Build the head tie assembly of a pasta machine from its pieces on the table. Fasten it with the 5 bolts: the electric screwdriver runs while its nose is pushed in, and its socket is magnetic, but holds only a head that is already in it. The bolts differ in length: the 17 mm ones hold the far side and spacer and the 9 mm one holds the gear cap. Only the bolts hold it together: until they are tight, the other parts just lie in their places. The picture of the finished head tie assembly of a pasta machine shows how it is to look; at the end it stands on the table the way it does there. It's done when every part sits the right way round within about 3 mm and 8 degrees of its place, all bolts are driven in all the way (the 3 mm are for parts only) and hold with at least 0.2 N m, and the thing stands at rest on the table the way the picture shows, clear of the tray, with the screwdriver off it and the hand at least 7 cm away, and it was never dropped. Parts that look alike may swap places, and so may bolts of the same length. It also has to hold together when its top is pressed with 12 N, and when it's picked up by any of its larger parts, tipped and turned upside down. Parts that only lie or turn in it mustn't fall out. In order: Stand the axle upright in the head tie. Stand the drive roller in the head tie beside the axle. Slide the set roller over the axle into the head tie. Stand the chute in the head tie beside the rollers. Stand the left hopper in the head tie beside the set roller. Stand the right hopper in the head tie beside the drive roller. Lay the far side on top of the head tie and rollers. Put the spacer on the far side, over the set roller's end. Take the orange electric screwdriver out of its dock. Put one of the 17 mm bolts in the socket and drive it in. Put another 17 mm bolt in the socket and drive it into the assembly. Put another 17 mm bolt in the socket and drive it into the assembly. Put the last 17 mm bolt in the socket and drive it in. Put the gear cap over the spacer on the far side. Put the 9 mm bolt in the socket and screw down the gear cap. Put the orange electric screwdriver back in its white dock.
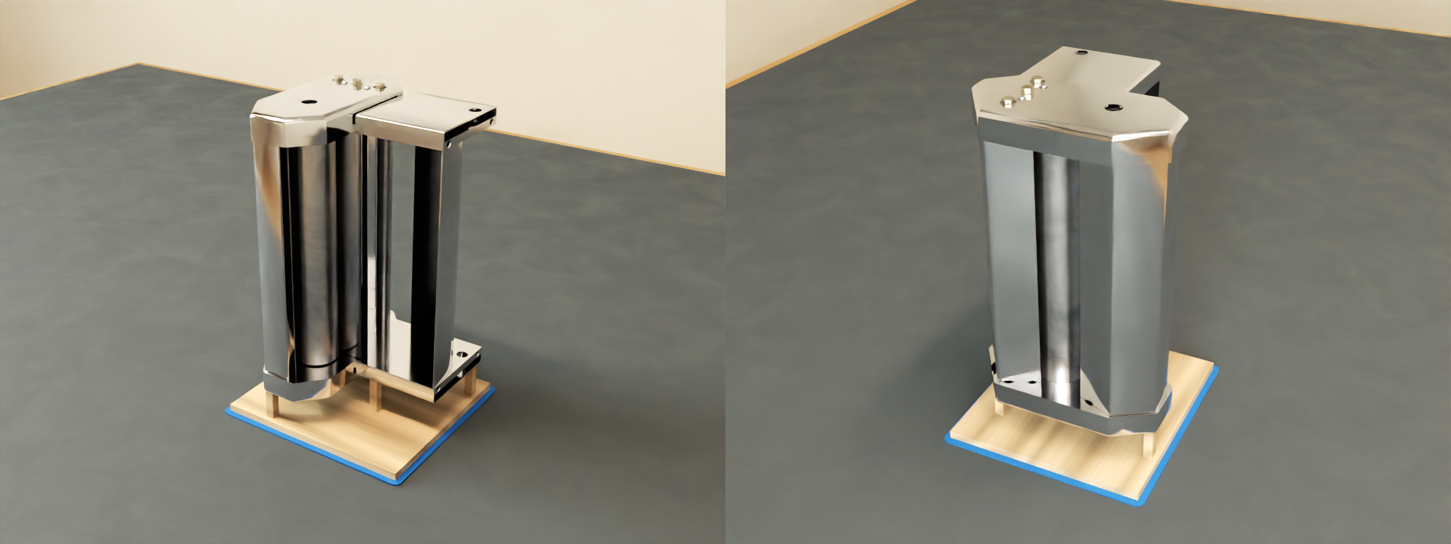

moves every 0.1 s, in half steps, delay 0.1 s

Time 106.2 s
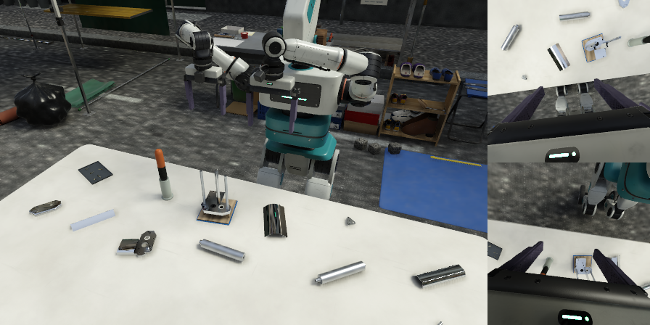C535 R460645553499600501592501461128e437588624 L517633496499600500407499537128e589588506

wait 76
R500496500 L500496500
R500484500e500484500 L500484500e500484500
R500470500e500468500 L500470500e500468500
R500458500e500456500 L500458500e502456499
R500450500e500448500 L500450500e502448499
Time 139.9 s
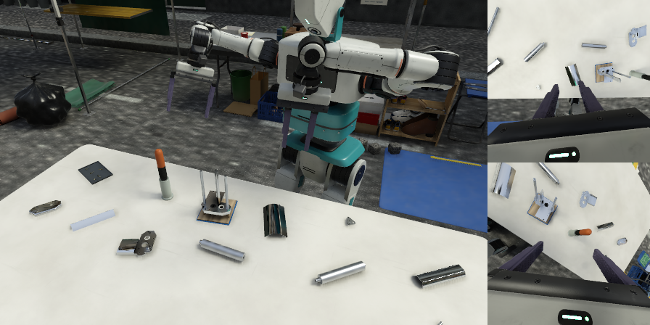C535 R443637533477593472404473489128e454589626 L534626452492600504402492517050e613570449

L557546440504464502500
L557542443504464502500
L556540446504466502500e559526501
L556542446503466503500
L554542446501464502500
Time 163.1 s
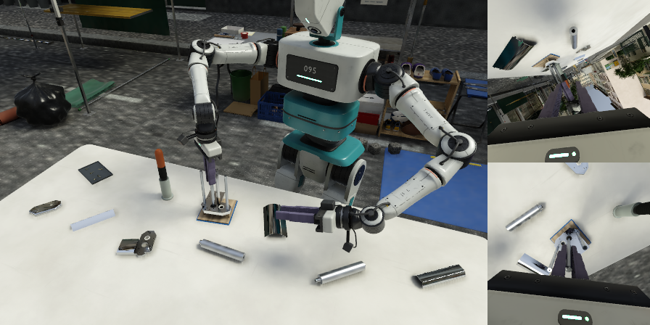C535 R465681488500600499455501589012e458591558 L522679444410523537457467416036e642627449

R502502499500492500500
R503502500498504501500
R504504502498520501500
R503504503499526498500
R500502503500516497500
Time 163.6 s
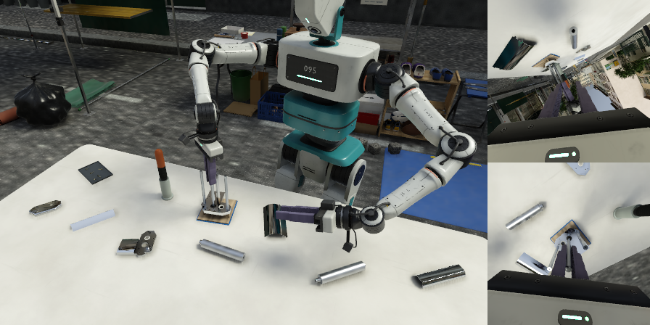C535 R465681488499600499455501590012e458591559 L522679444410523537457467416036e642627449

R498502504502498499500
R497502503502480499500
R496502501500474500500
R496502498
R496504495501502502500
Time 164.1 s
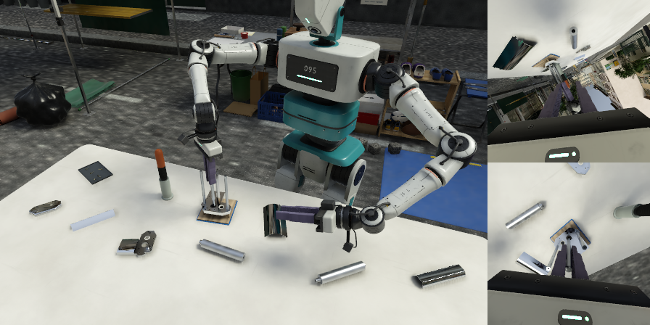C535 R465681488500600498451502587012e457591559 L522679444410523537457467416036e642627449

R498502494501520502500
R502502496498526501500
R504500499498516501500
R506496500500498500500
R506498500499480498500
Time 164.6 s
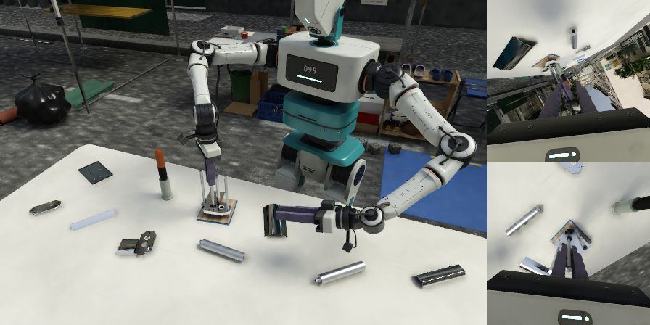C535 R465682488499600499462501592012e458591558 L522679444410523537457467416036e642627449

R505500503500474497500
R502502506500484497500
R501504507500498497500
R498504504502510496500
R497502500503514497500
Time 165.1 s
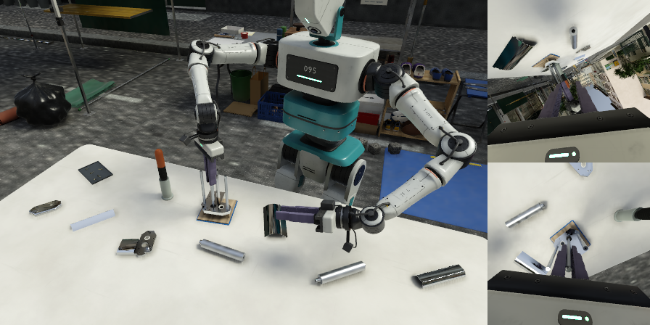C535 R465682488499600497450502586012e457591560 L522679444410523537457467416036e642627449

R502502499
hold
hold
hold
hold
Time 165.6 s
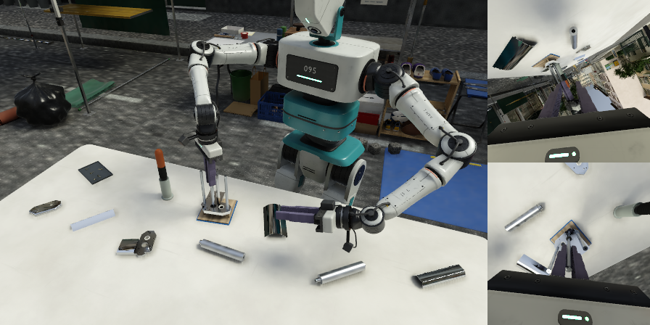C535 R465682488499600498455501589012e457592559 L522679444410523537457467416036e642627449

hold
Re486556512
R500500500
R497506500
R497506500
R500506500
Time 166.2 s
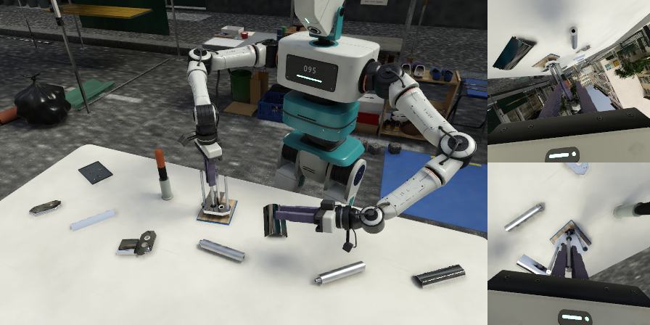C535 R465683488500600498455501589012e456599560 L522679444410523537457467416036e642627449

R500508500
R500510500
R500508500
R500508500
R500508500
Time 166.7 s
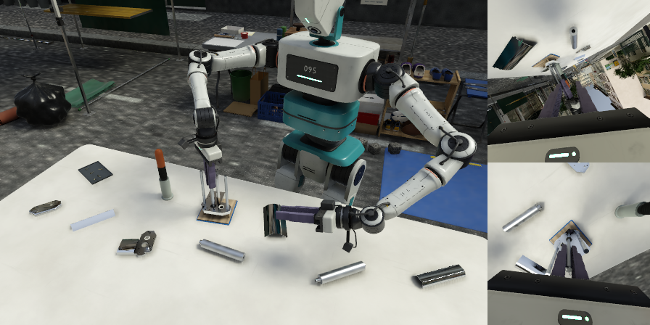C535 R465685488500600498455501589012e456600560 L522679444410523537457467416036e642627449

R500508500
R500508500
R500508500
R500508500
R500508500
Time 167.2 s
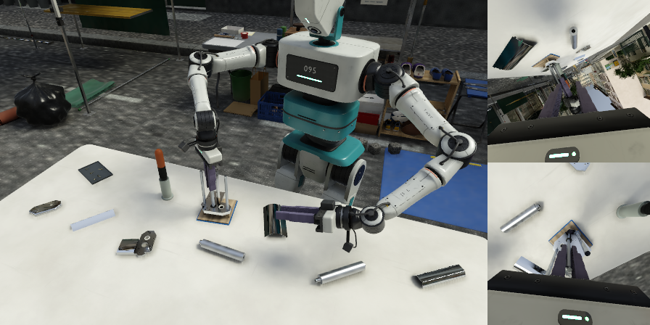C535 R465688488500600499455501589012e456602560 L522679444410523537457467416036e642627449

R500510500
R500510500
R500510500
hold
hold
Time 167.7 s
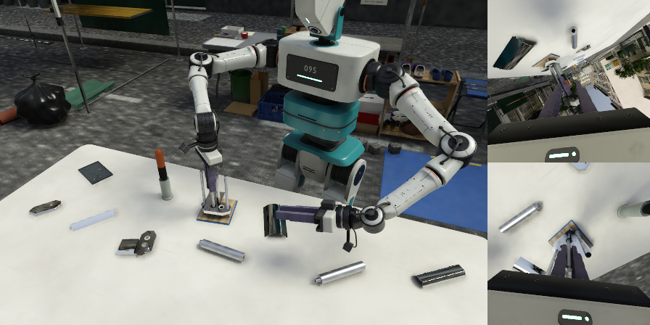C535 R465689488500600499455501589012e456602559 L522679444410523537457467416036e642627449

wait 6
Re497542508
R498510501500500500515
R498510501499500498510
hold
hold
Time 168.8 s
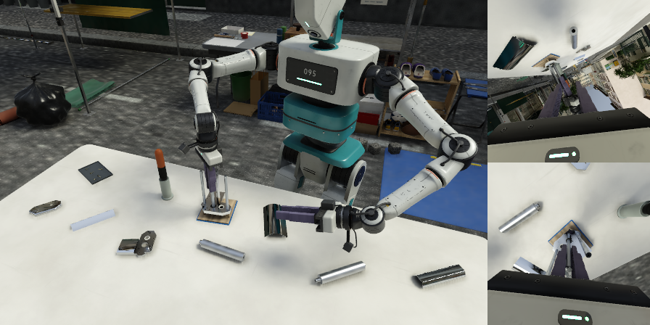C535 R465689488500600499455501589012e456607560 L522678444410523537457467416036e643628449

hold
hold
hold
hold
hold
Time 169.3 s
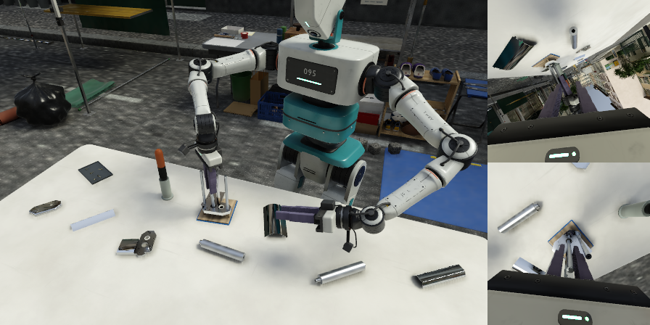C535 R465690488500600498455501589022e455608561 L522679444410523537457467416036e642628449

hold
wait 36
R500494500 L506502498500498497518
R500476500 L525508486502492490500
R501452502 L544514478504484480500
R501432502 L556514476505480475500
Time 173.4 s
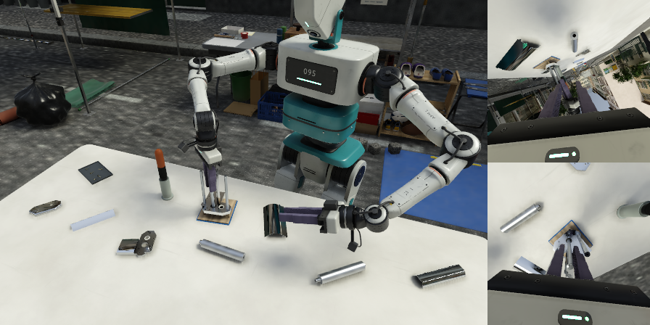C535 R465687488500600498455502589022e455607561 L526680442410528533459471414044e645627450

R500424500 L558510476505480475500
R500428500 L557508474505480475500
R500440500 L554506474506480474500
R500454500 L556506476506480474500
R497468500 L556506476506480474500
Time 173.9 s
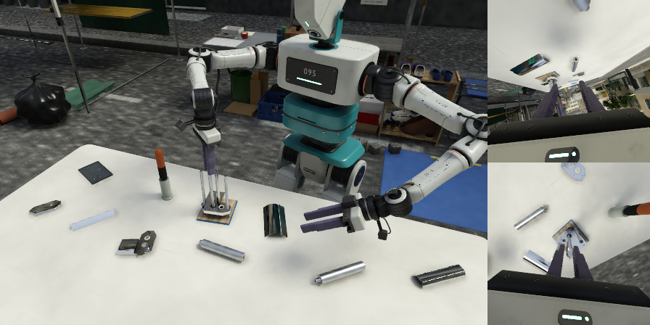C535 R465668488500600498455502589022e455598562 L542682435414548517472484405054e658616454

L553506475505478472500
R500496500 L548506477505478472500
R500500500 L547506481506480474500
L548508482506480474500
L548512479506478474500
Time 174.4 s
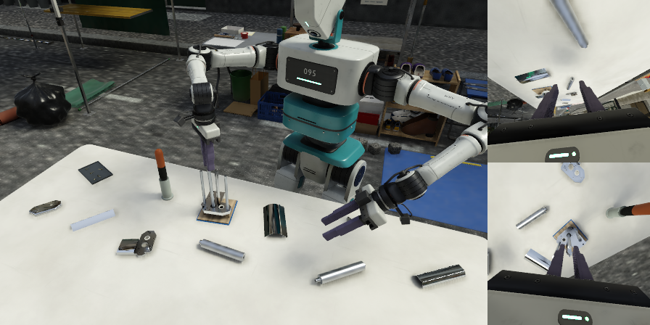C535 R465665488500600498455502589022e455596562 L556683430427568504489494401054e666609459

L545512479506478474500
L541512480506478474500
L538514483505478472500
L538518483505478472500
L537520484506478474500
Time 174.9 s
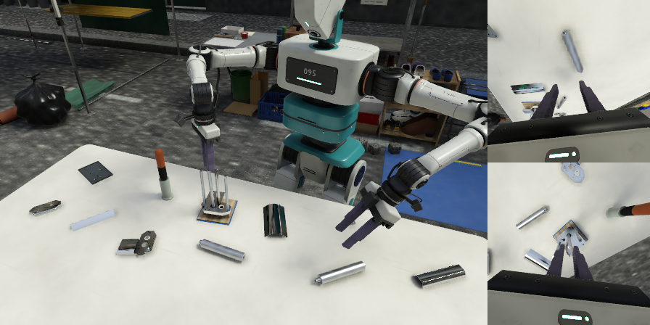C535 R465665488500600498455501589022e455596562 L568687425447584495509500400054e668608461

L534524484506480474500
L529528485503480473500
L521538487503478473500e465496472
L513544491504480478500
L503542495504490486500
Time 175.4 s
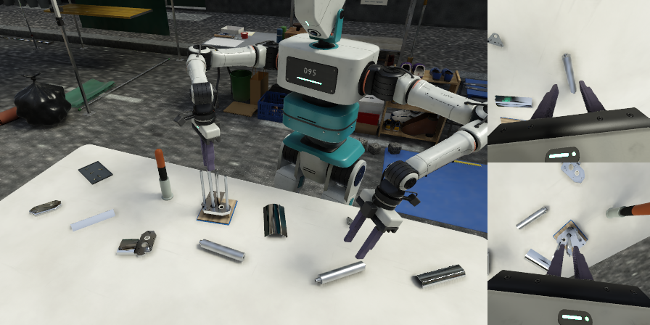C535 R465665488500600498455502589022e455596562 L576695421470595491529500404054e662608456

L499534498502496493500
L497516500
hold
hold
hold
hold
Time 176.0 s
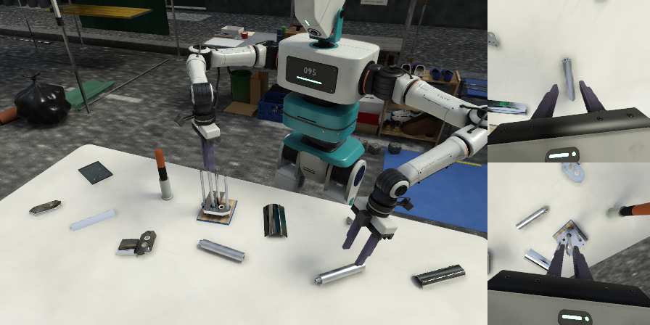C535 R465665488500600498455502589022e455596562 L576700421475596491532500405054e657609453

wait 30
L499504498
L499518498
L497532497
L496538495
L496538495
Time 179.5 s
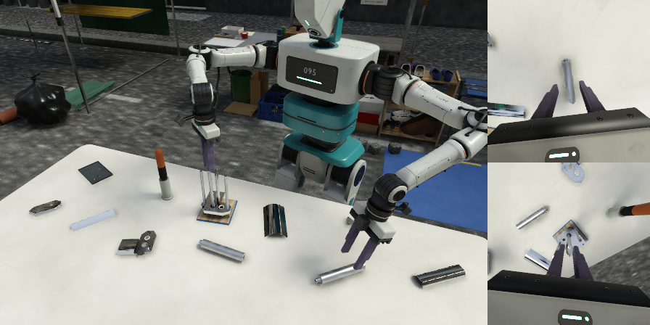C535 R465665488500600498455502589022e455596562 L575705420475596491532500405054e655610452

L495536497
L492534497e478504487
L490532498
L490526498
L493522501
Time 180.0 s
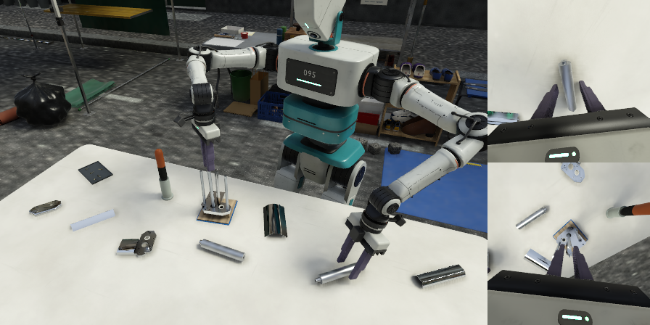C535 R465665488500600498455502589022e455597562 L573715419475596491532500405054e650612449

L496518498
L497514500
L496508501
hold
hold
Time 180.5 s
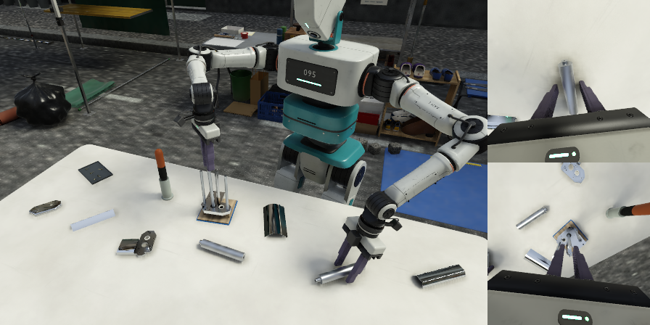C535 R465665488500600498455502589022e455597562 L572719419475596491532500405054e647614448

L502500499500500500460
L502500499500500500460
L500500500500500500460
hold
hold
L500500500500500500463
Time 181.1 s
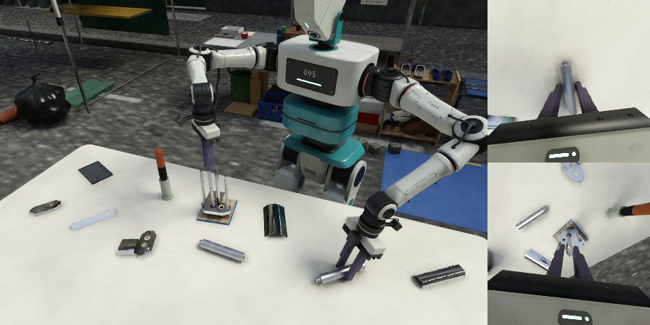C535 R465665488500600498455501589022e455597562 L572719419475596491532499405029e647614448

hold
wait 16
R500496500502502499531 L498496501
R500480497502512493500 L498474501
R502462496504522486500 L494446500498502501500
R503454495504526483500 L483422504497506508500
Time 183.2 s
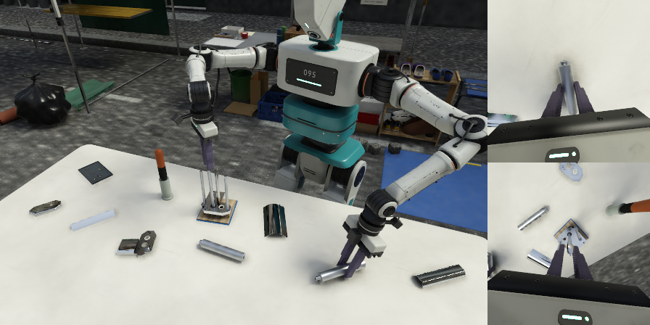C535 R465662487504600499461502592022e456596562 L572715419475596491532500405029e648613448

R502452493504528480500 L469416511493510517500
R499452493504528480500 L455420521491514523500
R498452491504528483500 L441428530490518528500
R498452491504528483500 L431436536490518528500
R498454494506528482500 L426444540491516526500
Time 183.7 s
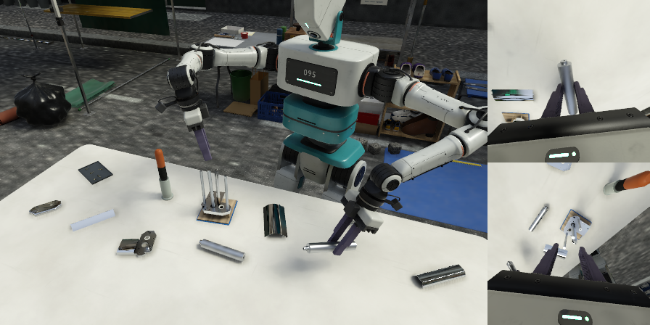C535 R465649485521598500488503599053e458593558 L560694424456589488520497402029e656609453

R498458494506528482500 L425448544491516526500e495492497
R498460494504528483500 L423448546491516526500
R498458494503528482500 L421446547491514523500
R499458493504528480500 L421448550493514522500
R501460489506528482500 L420452548493514522500
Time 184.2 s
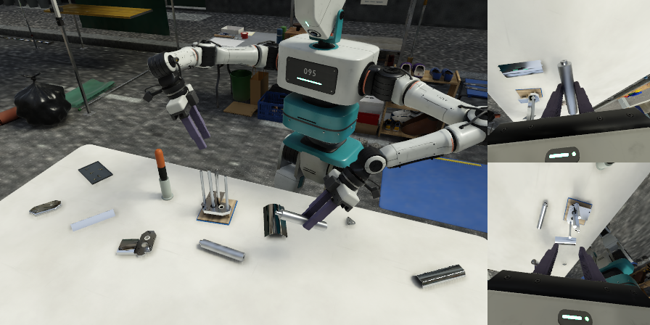C535 R464636484538592496515498599053e460590556 L539680437435575488507491401029e654608451

R502464490504528483500 L420458548493514522500
R503466492504528483500 L420458548493514522500
R502468493504528480500 L421458550493512522500e455508481
R503472492504526480500 L421456550491512521500
R505476490506528482500e494496508 L424452550493512519500
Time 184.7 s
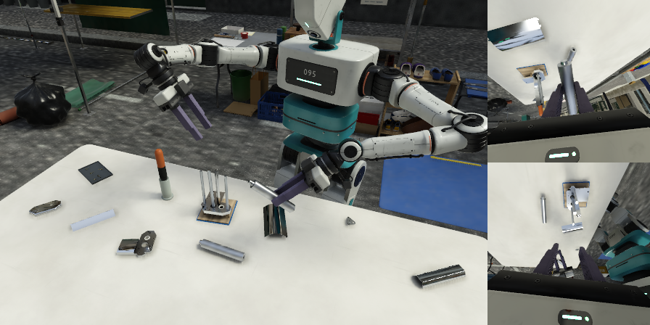C535 R465627481552585488540489591053e462589553 L516669450420560493497484401029e643611446

R511480488504528483500 L426452549493512519500
R513490491503528482500 L426454549493512519500
R518502487504528480500 L432460543495510515500
R522508483504526483500 L438460535496508514500
R527516485502518487500 L453466528496506511500
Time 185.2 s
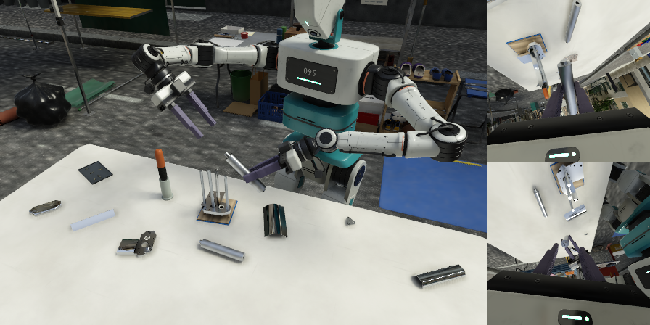C535 R469624478561576476560476576053e458591558 L495656463411546499490477403029e628615442

R524522488 L469472522497504508500
R513516494500502497500 L484482512
hold
R500500500
hold
hold
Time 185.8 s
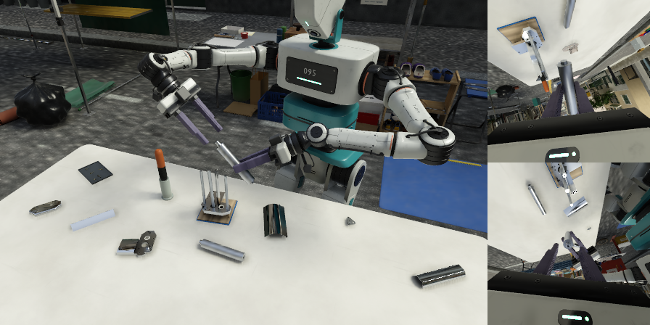C535 R473627475563573473563473572053e456595561 L489652467409542500488475404029e621617442

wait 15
R503502500
R516518494
R528534486
R532542485
R534542487498500501500
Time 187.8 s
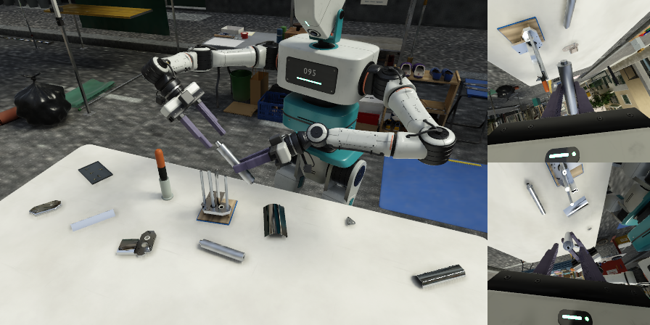C535 R476631474562573473563473573053e456596561 L489652467409542500488475404029e621617442

R532540488
R531538489
R525532492500502500500
R518524493
R512516495
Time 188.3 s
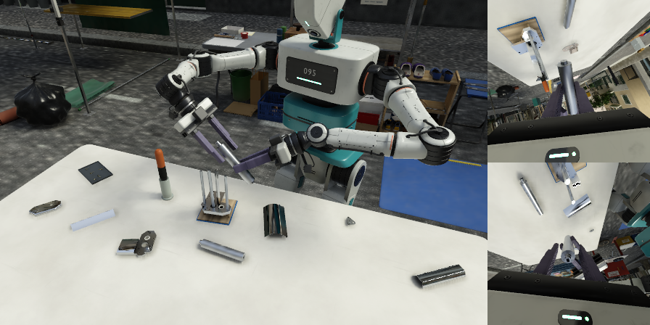C535 R485642471562574473564473572053e455602562 L489652467409542500488475404029e621617442

R510512496
hold
hold
R500500500500500500460
R500500500500500500460
R500500500500500500460
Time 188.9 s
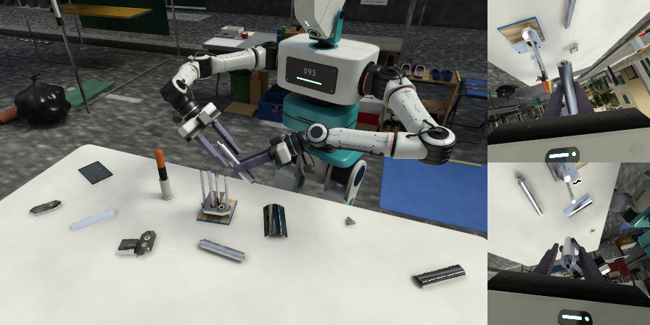C535 R487645470562574472564474572053e455603561 L489652467409542500488475404029e621617442

hold
R500498500500500500460
R501498502500500500471
hold
hold
hold
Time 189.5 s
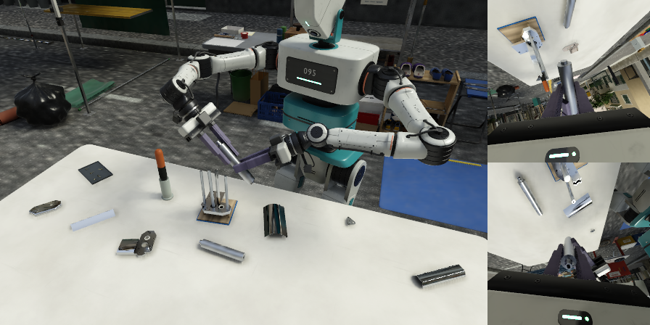C535 R487645470562574472564474572029e455603561 L489652467409542500488475404029e621617442

R500500500
hold
hold
hold
L500500500
hold
hold
hold
hold
L500500500500500500525
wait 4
L500500500
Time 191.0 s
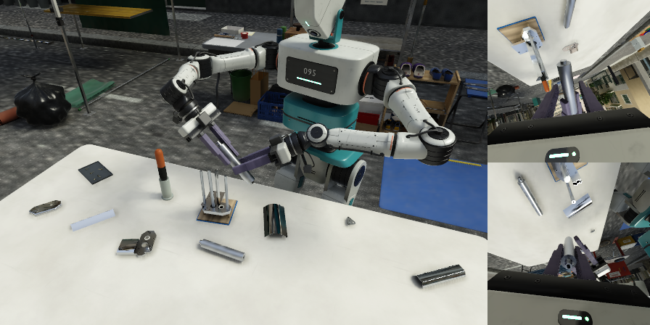C535 R487645470562574473564474572029e455603561 L489652467409542500488475404054e621617442

hold
L514492501
L534482502
L548476501e548478503
R500500500 L552476500
R486518496502496509500 L545480500
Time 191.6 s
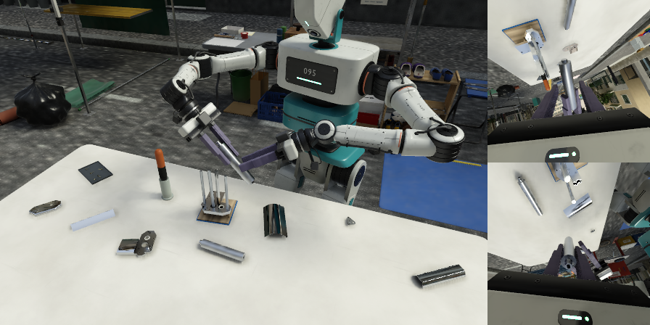C535 R487645470562574473564474572029e455603561 L496648467409542500488475404054e627615442

R468544493506494519500 L533484501500500500500
R454560490507492526500 L517492498
R444568490508490530500 L504498499
R443566489510490533500
R446560486510490533500
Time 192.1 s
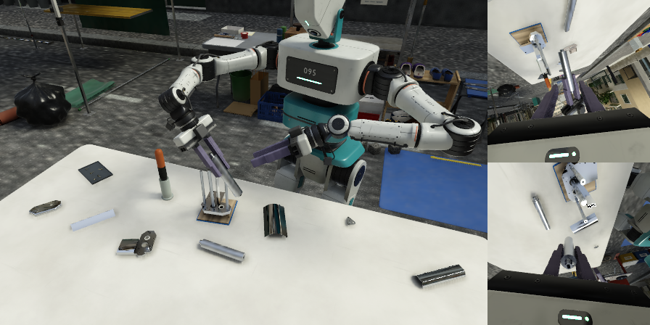C535 R477658468548585480563481575029e460603553 L503645467409542500489475404054e635612444

R451556487509490535500
R458556491509490535500
R466554498509490535500
R473548505509490535500
R488538526509492532500
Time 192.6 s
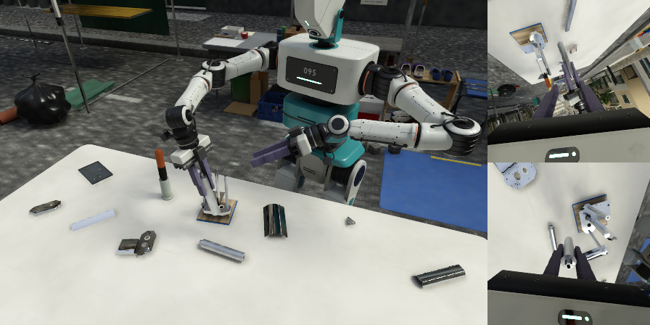C535 R465674465519598493559494580029e470604542 L503645467409542500488475404054e635612444

R505530549508492528500
R525522566504494517500
R540512571
R540508561
R531506545503500497500
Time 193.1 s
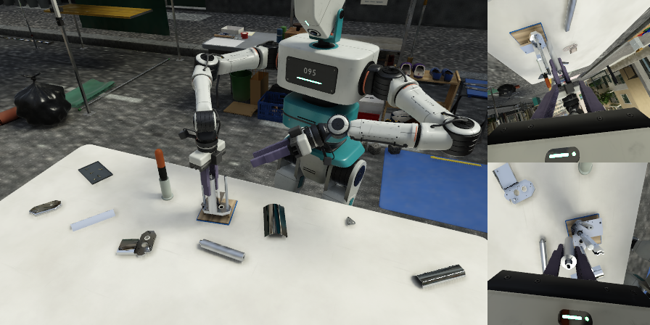C535 R468683479498600498555503583029e461600552 L503645467409542500488475404054e635612444

R521504527
R508500509
R501498502
hold
hold
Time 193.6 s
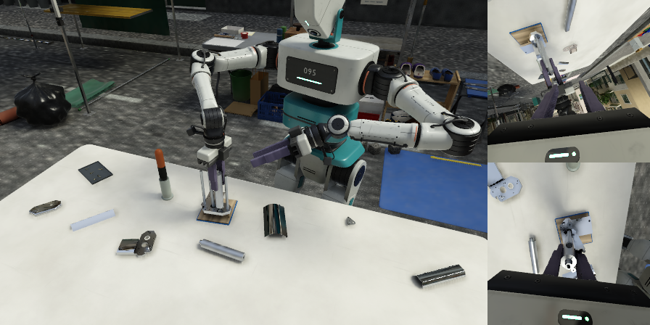C535 R472684485499600500555501583029e458599556 L503645467409542500488475404054e635612444

hold
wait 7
R503498503
R505500503
R505502506
R504502507
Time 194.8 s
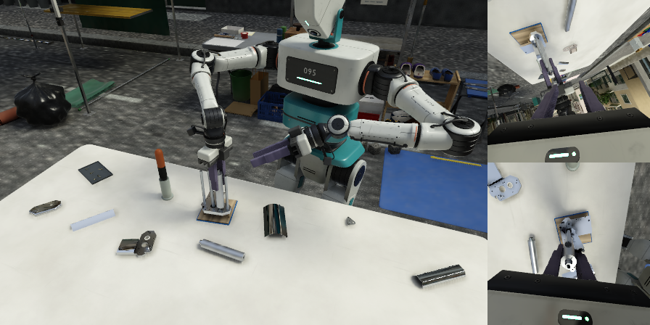C535 R472684485499600499555501583029e458599556 L503645467409542500488475404054e635612444

R502504506
R503508503
R500510503
R498510501
R500514500 L500500500
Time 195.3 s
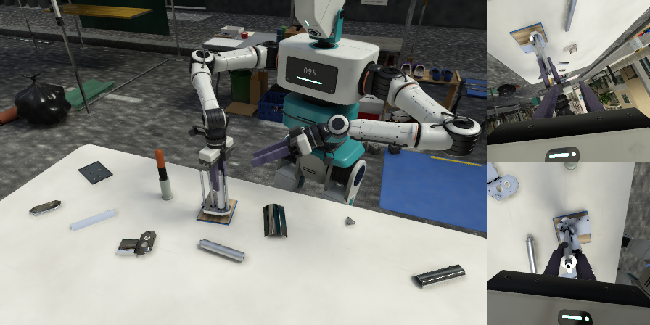C535 R473685486499600499555501583029e458599557 L503645467409542500488475404054e635612444

R500500500
hold
hold
hold
hold
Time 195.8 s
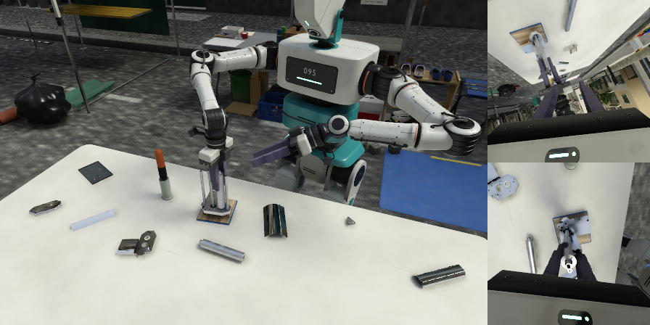C535 R473685486499600500555501583029e458600557 L503645467409542500488475404054e635612444

hold
hold
R499500498500494500500
R499502498500486500500
R499502498498488501500
R502502499
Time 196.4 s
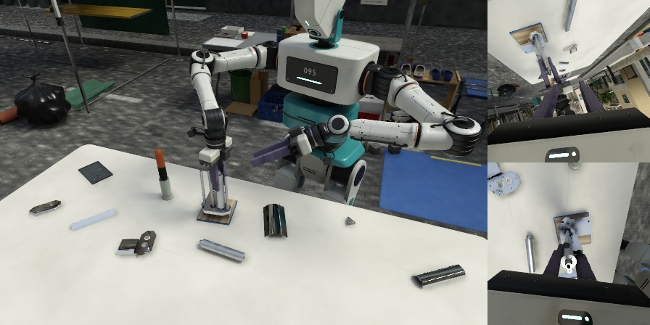C535 R473685486499600500550501587029e458600557 L503645467409542500488475404054e635612444

R503502500500510500500
R504502502500526500500
R503502503500524500500
R498504504
R497504503502492499500
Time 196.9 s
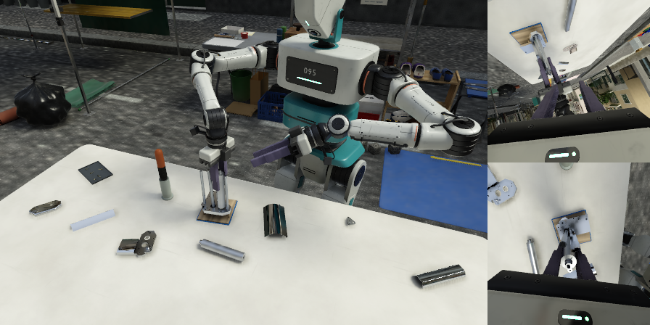C535 R473685487498600499560502580029e458599557 L503645467409542500488475404054e635612444

R495504504500474500500
R496504501501476502500
R494504500
R497504497501508502500
R499504496501526502500
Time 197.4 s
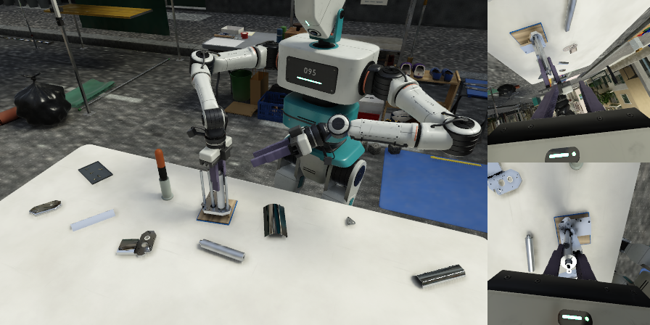C535 R473685486500600499550501587029e458600557 L503645467409542500488475404054e635612444

R500504497500524503500
R503504497498510501500
R503504500498492501500
R504502502500474500500
R501502504499476498500
